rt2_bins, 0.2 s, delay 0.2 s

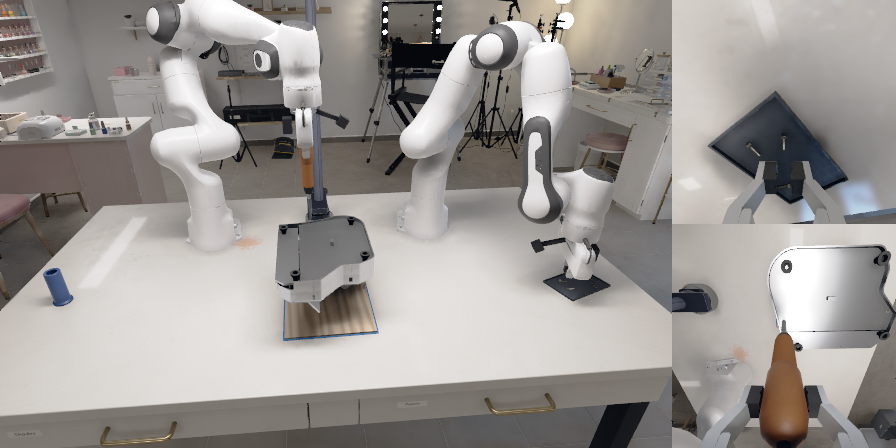R 295 -33 379, 0 1 -100, 100 0 0, 35. L 404 667 44, 0 0 -100, -95 31 0, 12. Camera 1289 -27 695, -88 6 -47, 7 100 -2

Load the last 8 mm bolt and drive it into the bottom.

0 128 128 126 128 128 128 176 127 129 121 128 128 128 218
